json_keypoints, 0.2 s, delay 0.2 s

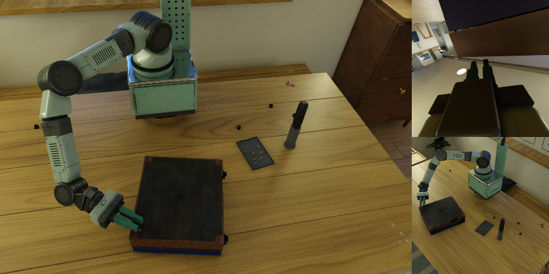R 591 -140 123, 59 81 -8, -81 59 2, 15. Camera 1063 -76 973, -66 17 -73, 20 98 5
{"arm": {"points": [520.3, -237.0, 132.6, 604.9, -150.6, 123.0, 576.6, -129.9, 123.6]}}

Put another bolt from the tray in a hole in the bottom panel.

{"arm": {"points": [523.9, -178.6, 188.2, 604.5, -91.4, 161.8, 571.0, -69.4, 162.3]}}
